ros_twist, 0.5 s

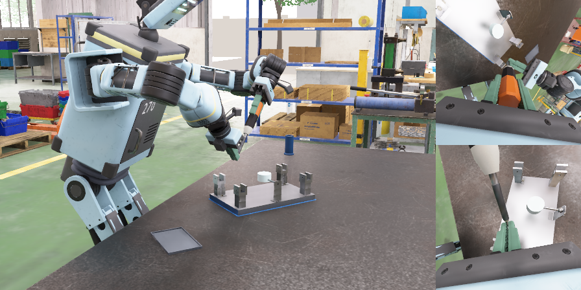R 408 -38 157, 21 58 -79, 94 -35 0, 3. L 448 74 283, -21 -61 -77, -7 -77 63, 30. Base. Camera 789 -1570 558, -27 94 -22, 96 28 0

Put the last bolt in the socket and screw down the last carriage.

right_twist: {linear: {x: 0.005, y: 0.009, z: 0.013}, angular: {x: 0.00, y: 0.00, z: 0.00}}
right_gripper: {position: 0.000}
left_twist: {linear: {x: 0.000, y: 0.000, z: 0.000}, angular: {x: 0.00, y: 0.00, z: 0.00}}
left_gripper: {position: 0.000}
cmd_vel: {linear: {x: 0.000, y: 0.000}, angular: {z: 0.000}}
